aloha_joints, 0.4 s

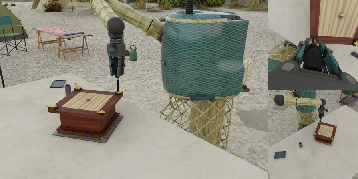R joints 119 18 77 119 -66 -74 52, 513 123 270, 0 1 -100, 68 -73 0, 29. Torso joints 584. Base. Camera 788 1321 661, -27 -89 -37, -96 30 -1
[2.085, 0.308, 1.347, 2.068, -1.159, -1.297, 0.902, 0.26, 0.584, 0.000, 0.000, 0.000]

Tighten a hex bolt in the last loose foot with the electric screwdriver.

[2.083, 0.305, 1.345, 2.067, -1.160, -1.292, 0.903, 0.00, 0.584, 0.000, 0.000, 0.000]
